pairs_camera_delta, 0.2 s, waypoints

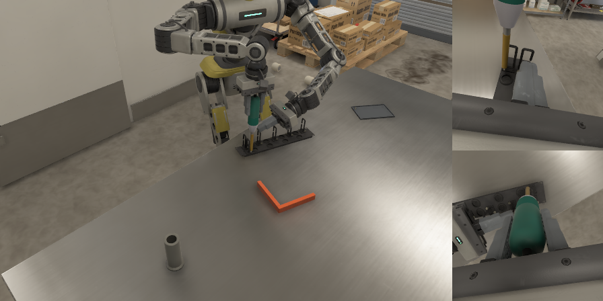R 90 -133 1206, -1 79 61, -91 24 -33, 36. L 122 -80 1317, -86 49 -10, -41 -56 72, 0. Base. Camera 1590, 0 -78 -62

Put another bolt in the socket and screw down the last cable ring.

R: position x=+0 y=+2 z=+0 grip=-10 | L: position x=+2 y=+5 z=+5 rotation rx=+0.6 ry=+0.5 rz=-0.6 grip=+1 | base forward=+0 left=+0 turn_left=+0.0
